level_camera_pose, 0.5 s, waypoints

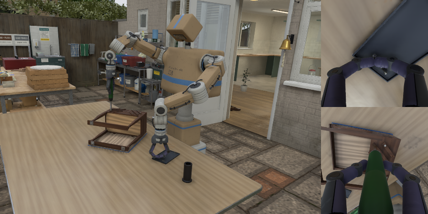R -315 358 1570, -1 100 0, 17 0 99, 22, tips 0 -18 145, 0 21 146. L 15 647 1218, 0 100 0, 98 0 20, 0, tips 0 7 129, 0 -7 130. Base. Camera 654, 1 28 96, 100 -4 0
R421590642499600500517500599022t500500500i500500500 L504662555500600500598500520000t500500500i500500500 B500500500

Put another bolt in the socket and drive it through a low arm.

R421592643499600500516500599008t500527486i500460478 L504659555t500490493i500516489
